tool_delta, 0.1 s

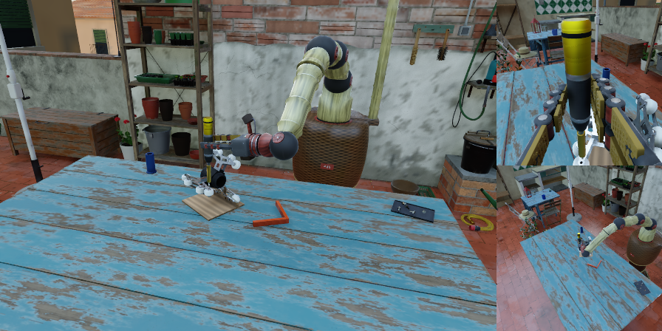R -119 372 1010, -82 19 55, 56 0 83, 30. Base. Camera 664, 1 41 91, 100 -2 0

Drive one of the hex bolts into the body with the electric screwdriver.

R497499498500500500470 B500500500
